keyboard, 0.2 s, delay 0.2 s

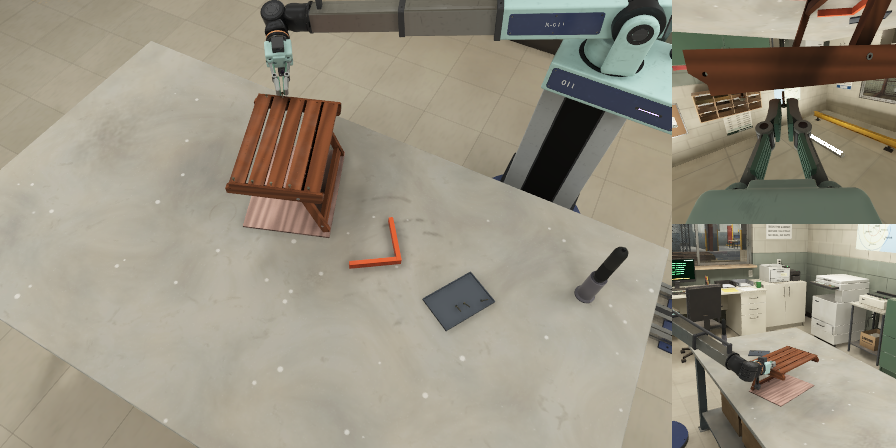R -138 957 1059, 11 24 -97, 99 -1 11, 6. Base. Camera 1177, 0 83 55, 100 0 0

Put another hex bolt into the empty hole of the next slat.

> d1 f1 x3
